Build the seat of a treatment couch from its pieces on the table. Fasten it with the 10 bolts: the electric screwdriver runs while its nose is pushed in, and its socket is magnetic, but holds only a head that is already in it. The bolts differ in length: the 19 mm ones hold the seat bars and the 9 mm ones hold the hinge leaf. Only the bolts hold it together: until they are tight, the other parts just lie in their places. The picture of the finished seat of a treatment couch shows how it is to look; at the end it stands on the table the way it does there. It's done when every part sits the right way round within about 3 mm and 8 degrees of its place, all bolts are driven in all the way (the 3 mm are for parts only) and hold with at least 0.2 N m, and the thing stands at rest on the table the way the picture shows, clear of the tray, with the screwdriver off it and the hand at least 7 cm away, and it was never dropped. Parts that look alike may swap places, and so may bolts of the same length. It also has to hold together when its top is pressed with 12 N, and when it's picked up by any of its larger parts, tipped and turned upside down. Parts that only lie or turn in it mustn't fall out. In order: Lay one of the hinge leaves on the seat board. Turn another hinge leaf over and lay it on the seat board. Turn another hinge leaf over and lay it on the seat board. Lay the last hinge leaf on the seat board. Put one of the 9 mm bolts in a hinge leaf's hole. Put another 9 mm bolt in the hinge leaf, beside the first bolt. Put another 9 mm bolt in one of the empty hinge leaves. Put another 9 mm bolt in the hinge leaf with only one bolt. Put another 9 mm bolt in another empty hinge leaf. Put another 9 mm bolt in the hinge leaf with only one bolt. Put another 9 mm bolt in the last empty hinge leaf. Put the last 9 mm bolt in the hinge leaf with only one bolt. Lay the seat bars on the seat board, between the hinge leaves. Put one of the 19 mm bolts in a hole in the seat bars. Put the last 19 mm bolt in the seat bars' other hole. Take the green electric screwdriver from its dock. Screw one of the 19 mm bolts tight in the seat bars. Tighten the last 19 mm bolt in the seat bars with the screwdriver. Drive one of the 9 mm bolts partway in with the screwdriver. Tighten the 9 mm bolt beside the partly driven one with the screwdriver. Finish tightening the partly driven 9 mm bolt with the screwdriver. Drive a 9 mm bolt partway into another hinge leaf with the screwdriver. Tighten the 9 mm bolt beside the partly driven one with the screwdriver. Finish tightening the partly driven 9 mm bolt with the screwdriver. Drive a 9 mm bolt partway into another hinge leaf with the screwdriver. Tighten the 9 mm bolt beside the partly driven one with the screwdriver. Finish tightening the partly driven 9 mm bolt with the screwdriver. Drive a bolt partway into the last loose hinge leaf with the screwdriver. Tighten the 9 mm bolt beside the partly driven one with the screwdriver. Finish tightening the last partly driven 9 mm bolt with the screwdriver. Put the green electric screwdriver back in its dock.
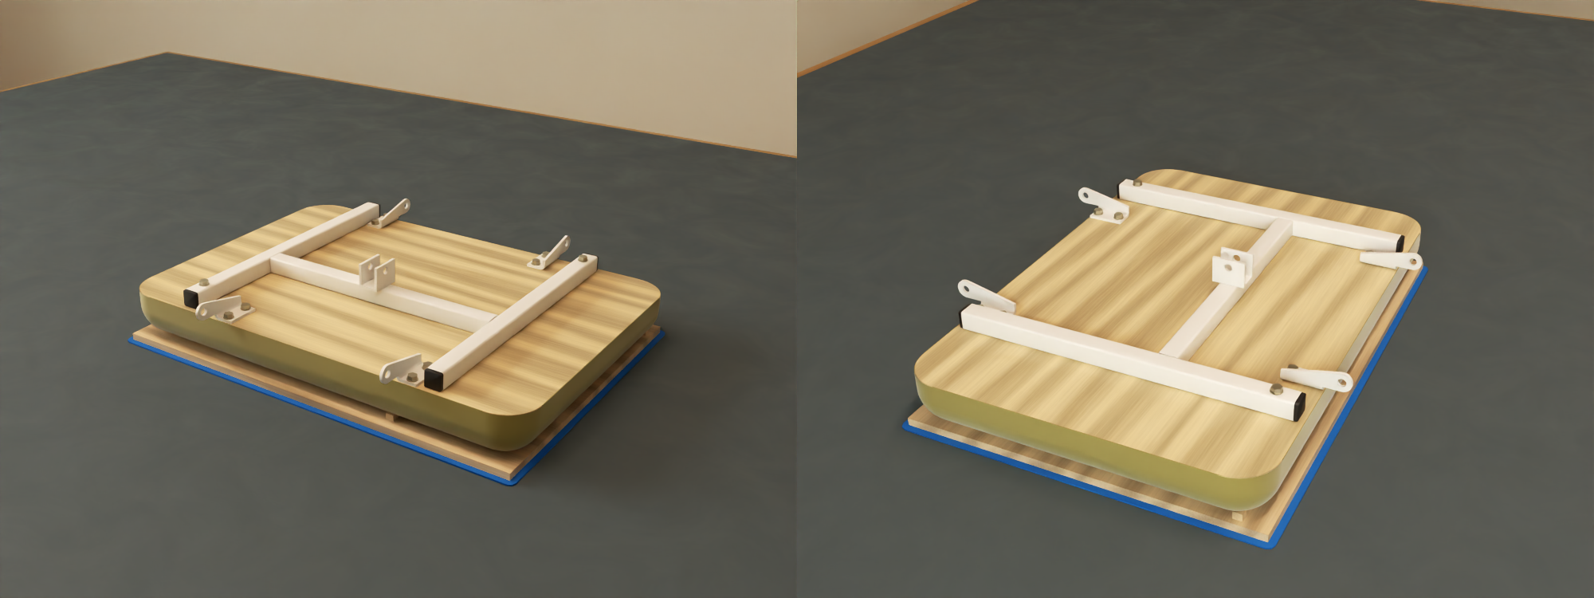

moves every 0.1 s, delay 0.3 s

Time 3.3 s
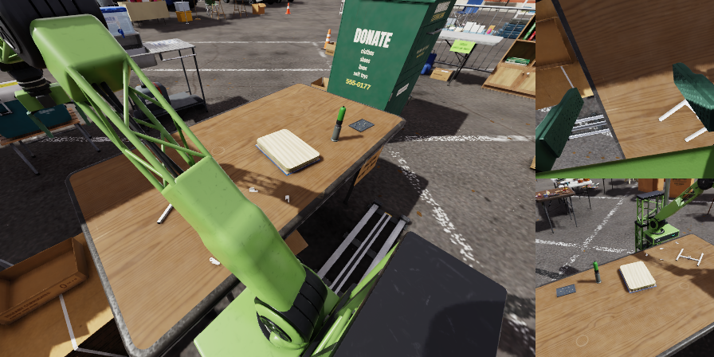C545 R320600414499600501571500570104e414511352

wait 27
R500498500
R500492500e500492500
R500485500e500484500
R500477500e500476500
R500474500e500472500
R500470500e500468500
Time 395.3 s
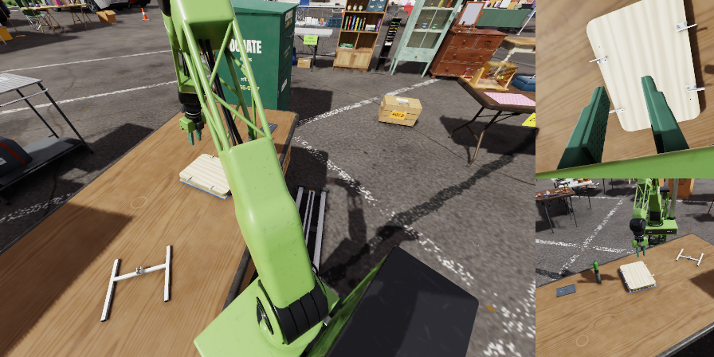C545 R413642453479598505549506587036e463498375

B540448438
B543447435
B546448434
B549451435
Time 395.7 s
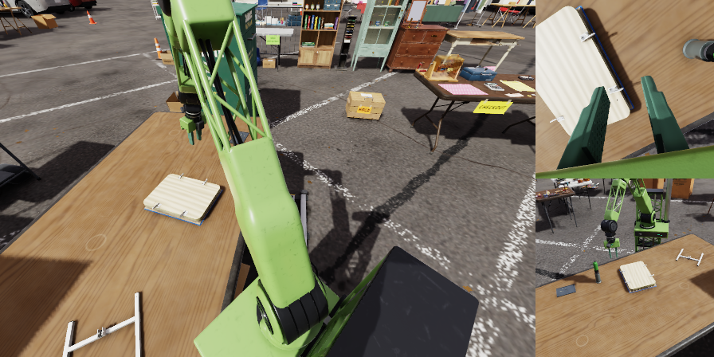C545 R414642453479598505549506587036e465498378

B550455436
B549459439
B547465443
B543471449
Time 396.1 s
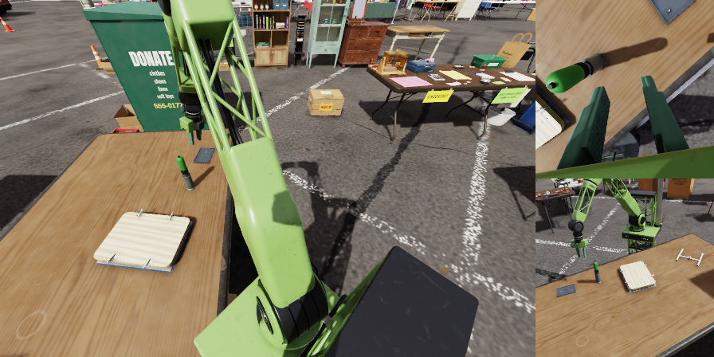C545 R414642453479598505549506587036e465498378

B538476455
R501499500500500500500 B533481463
B526486471
B518491480
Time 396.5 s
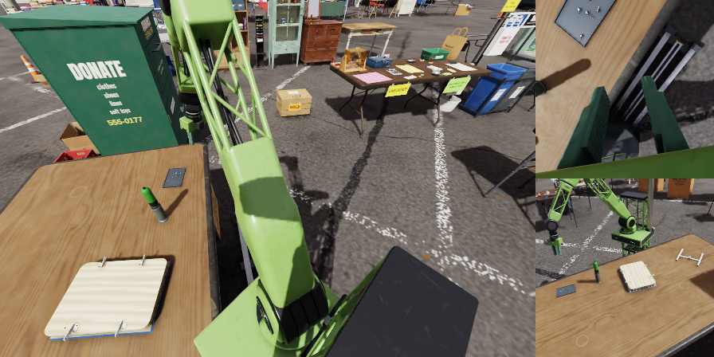C545 R413642453479598505549506587036e465498378

B509496489
R499500499
hold
hold
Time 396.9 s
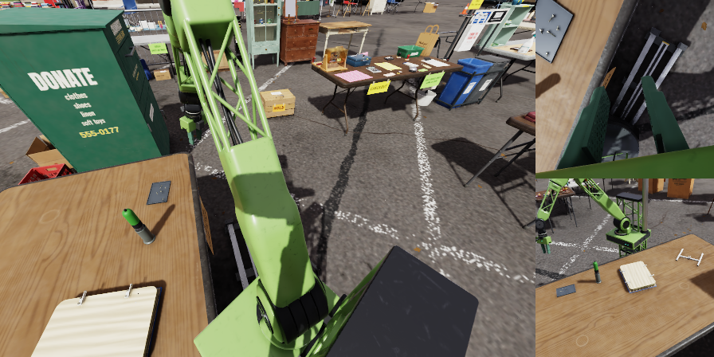C545 R414642453479598504549506587036e465498378

hold
hold
hold
hold
hold
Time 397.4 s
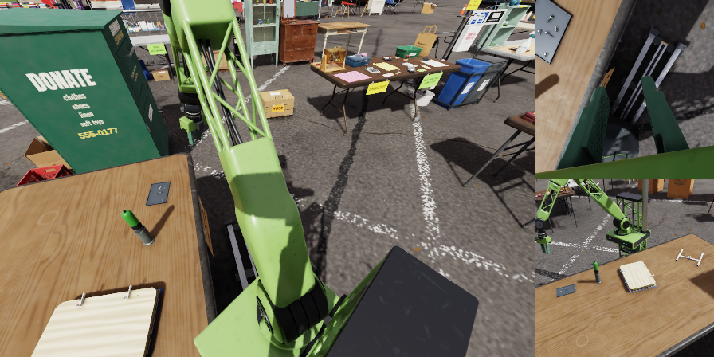C545 R413642453479598505549506587036e465498378

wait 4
R500501499
R499502499499500499500
R495506495497502497500
R491511490494504494500
R485518484491505491500
R481525478487506488500
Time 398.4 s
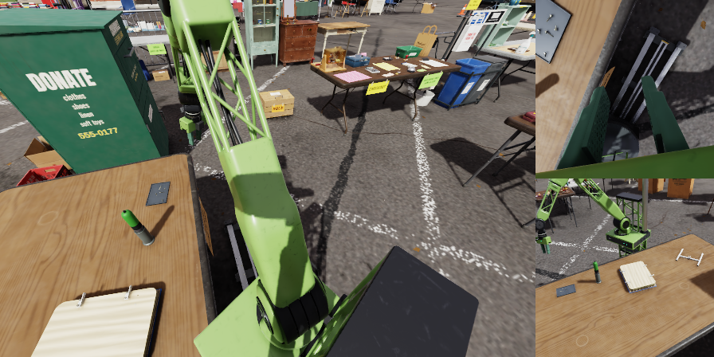C545 R413643452481598503550507586036e463499378

R477529473484508485500
R475530470483509484500
R474529469483509483500
R474529470483509483500
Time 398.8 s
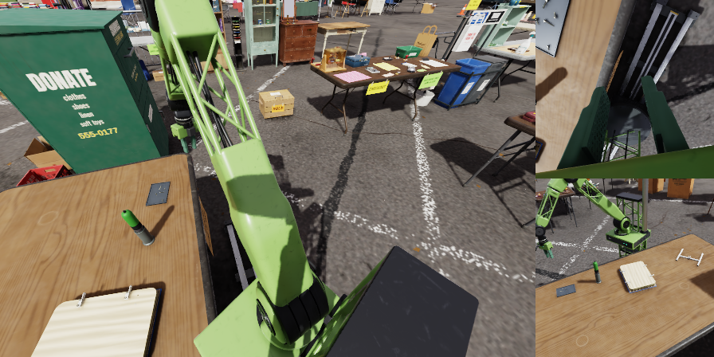C545 R405652443498599486560512579036e451508383

R473529471483509484500
R473529470483509484500
R473528470483509484500
R472528470482509484500
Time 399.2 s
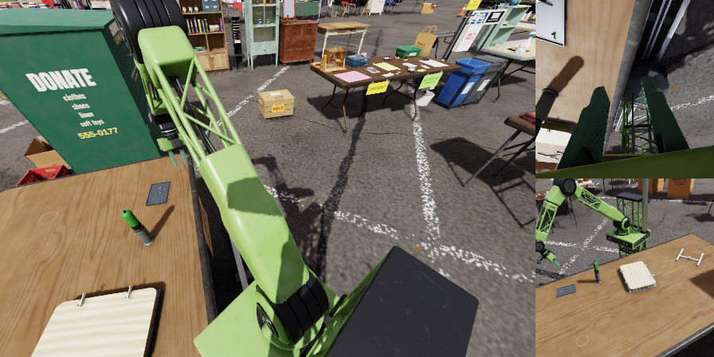C545 R394665431518591462573514567036e432525391

R473528470482509484500
R472528471483509484500
R474526473484509485500
R477524477486508487500
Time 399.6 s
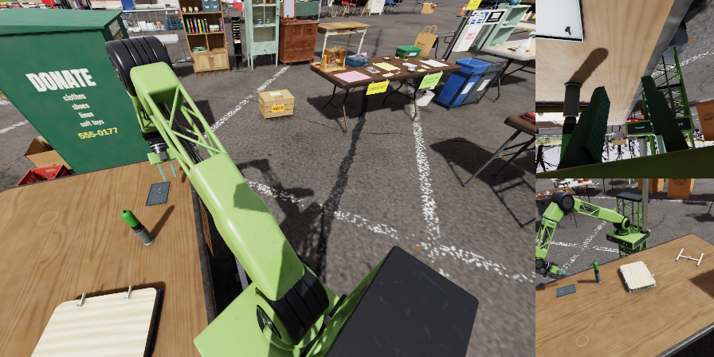C545 R382677418531572438584509553036e415548397

R483521483489506491500
R488516489493504494500
R494510494496502497500
R498505498
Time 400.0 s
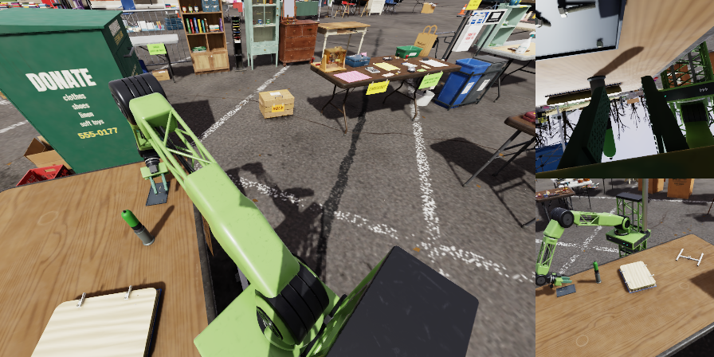C545 R373686408536553423590502543036e405565400

R499502500
hold
hold
hold
